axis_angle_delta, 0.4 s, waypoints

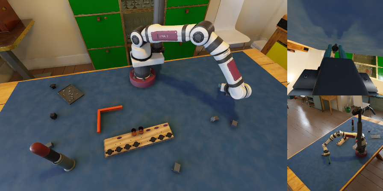R 204 439 44, -67 39 -63, -43 -90 -10, 22. Camera 654 -95 614, -63 9 -77, 18 98 -3

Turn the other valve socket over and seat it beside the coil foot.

position: 0.9 -2.1 -1.2; rotation: 0.09 0.97 -0.24 14.1; gripper: 2.1
